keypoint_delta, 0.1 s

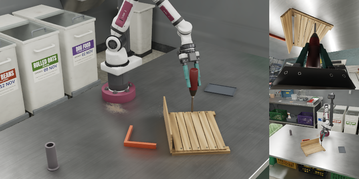R 237 785 1576, 14 87 -47, 96 0 29, 37. Camera 952, -1 45 89, 100 3 0

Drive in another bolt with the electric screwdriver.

R500504499536501512466500491
